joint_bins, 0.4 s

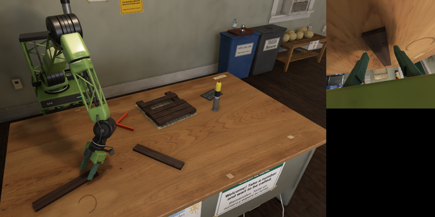R joints -13 49 102 -55 43 133, 893 54 31, 15 -54 -83, 96 28 0, 67. Torso joints 569. Base. Camera 1696 81 876, -75 35 -56, 43 90 -1

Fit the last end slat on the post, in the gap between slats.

154 121 120 224 100 22 171 128 128 128 128
